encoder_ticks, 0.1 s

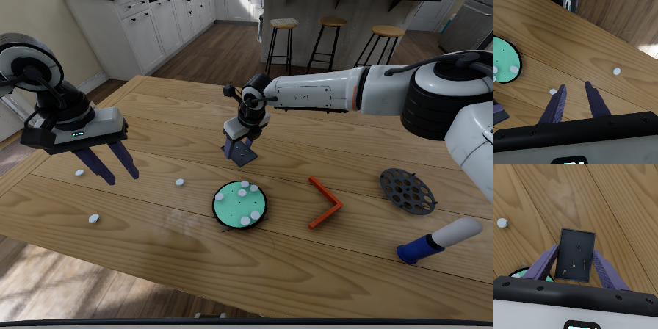R joints 94 5 -113 64 -82 53 20, 603 28 76, 25 21 -94, 63 -78 -1, 78. L joints 105 63 -103 111 -83 89 -112, 421 301 169, 0 1 -100, -34 94 1, 42. Torso joints 333. Base. Head 0 50. Camera 148 0 537, 64 0 -77, 0 -100 0
3119,2109,759,2780,1110,2650,2278,78,3247,2763,877,3315,1101,3055,769,42,333,0,0,2048,2048,2617

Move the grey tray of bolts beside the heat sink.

3081,2039,766,2697,1108,2643,2256,68,3247,2764,877,3317,1101,3054,770,42,333,0,0,2048,2047,2617
